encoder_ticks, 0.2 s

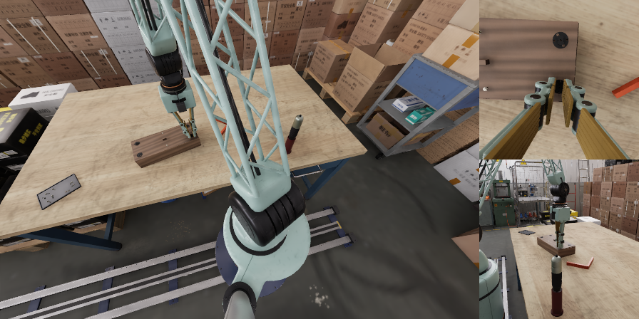R joints 24 26 133 0 22 13, 518 -217 86, 0 0 -100, -60 -80 0, 13. Torso joints 9. Base. Camera 16 148 668, 29 -49 -82, -86 -51 0
2321,2338,3559,2047,2298,2197,13,9,0,0,2048

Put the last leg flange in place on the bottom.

2321,2339,3560,2046,2296,2198,27,9,0,0,2048
